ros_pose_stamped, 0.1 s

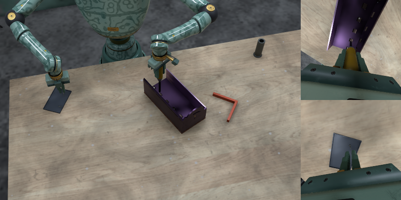R 456 -249 51, 0 0 -100, -26 96 0, 7. L 441 259 190, 1 0 -100, 74 -68 1, 30. Base. Camera 1626 325 1621, -58 -6 -81, -6 100 -3
right_pose: {position: {x: 0.4559, y: -0.2487, z: 0.0509}, orientation: {x: -0.133, y: 0.991, z: 0.001, w: 0.002}}
right_gripper: {position: 0.0074}
left_pose: {position: {x: 0.4410, y: 0.2594, z: 0.1898}, orientation: {x: 0.916, y: 0.402, z: 0.002, w: 0.004}}
left_gripper: {position: 0.0304}
base: {forward: 0.0000, left: 0.0000, turn_left: 0.000}

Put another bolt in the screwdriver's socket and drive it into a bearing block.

right_pose: {position: {x: 0.4557, y: -0.2485, z: 0.0510}, orientation: {x: -0.133, y: 0.991, z: 0.001, w: 0.001}}
right_gripper: {position: 0.0087}
left_pose: {position: {x: 0.4407, y: 0.2591, z: 0.1904}, orientation: {x: 0.916, y: 0.402, z: 0.002, w: 0.004}}
left_gripper: {position: 0.0000}
